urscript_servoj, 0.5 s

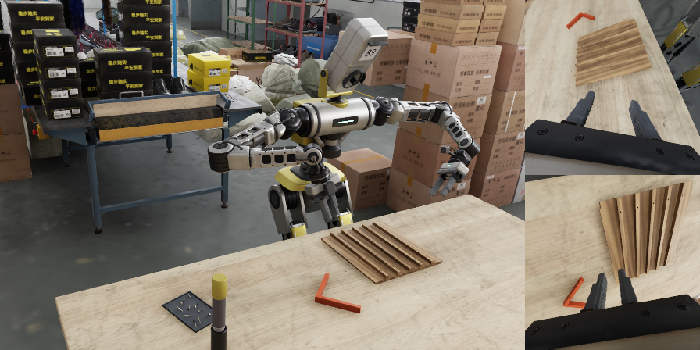R joints 45 75 -47 137 77 -75 59, 353 -217 162, 28 27 -92, -3 96 28, 21. L joints 57 83 -69 112 124 -57 -104, 379 249 157, 10 -71 -70, -87 28 -41, 60. Torso joints 384. Base. Camera 1459 -1154 897, -79 47 -39, 50 87 5
servoj([0.7839, 1.3035, -0.8227, 2.3902, 1.3380, -1.3003, 1.0254]) # right
rq_move(207) # right
servoj([1.0022, 1.4468, -1.2089, 1.9519, 2.1693, -1.0014, -1.8199]) # left
rq_move(117) # left
set_torso([0.384])
set_base([0.000, 0.000, 0.0000])

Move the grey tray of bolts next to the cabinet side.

servoj([0.7512, 1.3958, -0.8124, 2.4202, 1.3533, -1.2404, 1.0387]) # right
servoj([1.0460, 1.3766, -1.2336, 1.9243, 2.1426, -1.0215, -1.7936]) # left
set_base([-0.014, 0.000, -0.0678])
